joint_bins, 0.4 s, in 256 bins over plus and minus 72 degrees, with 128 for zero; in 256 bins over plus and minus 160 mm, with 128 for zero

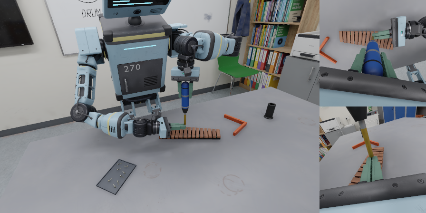R joints 53 21 -65 89 -63 22 -82, 444 105 88, 17 98 -13, 98 -18 0, 2. L joints 109 32 -80 108 91 -99 42, 448 115 259, -1 0 -100, -57 -82 0, 34. Torso joints 450. Base. Camera 1058 -186 585, -84 25 -49, 32 95 -7

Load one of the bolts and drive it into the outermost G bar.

128 128 128 128 128 128 128 1 129 128 129 128 129 127 128 46 128 128 128 128
